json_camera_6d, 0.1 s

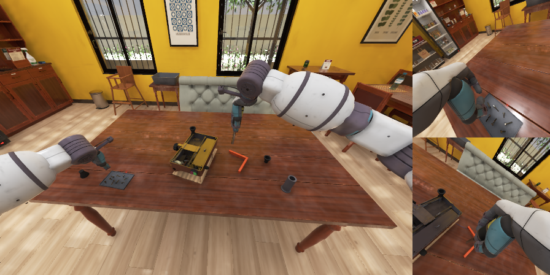R 140 -56 644, -1 84 54, 15 -53 84, 24, tips 21 31 152, 33 76 154, 9 75 154. L -519 144 710, 9 70 71, 82 36 -45, 1, tips 24 -42 133, 27 -74 135, 9 -54 93. Base. Head 0 38. Camera 660, 0 -79 -62
{"right": {"position": [0.140, -0.056, 0.644], "rotation": [-0.989, -0.087, 0.117, 0.146, -0.529, 0.836], "gripper": 0.024, "thumb": [0.021, 0.031, 0.152], "index": [0.033, 0.076, 0.154], "middle": [0.009, 0.075, 0.154]}, "left": {"position": [-0.519, 0.144, 0.710], "rotation": [0.570, -0.615, 0.544, 0.817, 0.356, -0.454], "gripper": 0.001, "thumb": [0.024, -0.042, 0.133], "index": [0.027, -0.074, 0.135], "middle": [0.009, -0.054, 0.093]}, "base": [0.000, 0.000, 0.000], "head": [0.000, 0.664]}

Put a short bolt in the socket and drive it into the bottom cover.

{"right": {"position": [0.090, -0.073, 0.645], "rotation": [-0.997, -0.045, 0.062, 0.076, -0.541, 0.838], "gripper": 0.010, "thumb": [0.023, 0.049, 0.148], "index": [0.032, 0.062, 0.149], "middle": [0.008, 0.063, 0.147]}, "left": {"position": [-0.509, 0.154, 0.713], "rotation": [0.436, -0.678, 0.592, 0.897, 0.274, -0.347], "gripper": 0.001, "thumb": [0.024, -0.043, 0.133], "index": [0.027, -0.074, 0.135], "middle": [0.009, -0.054, 0.093]}, "base": [0.000, 0.000, 0.000], "head": [-0.002, 0.666]}
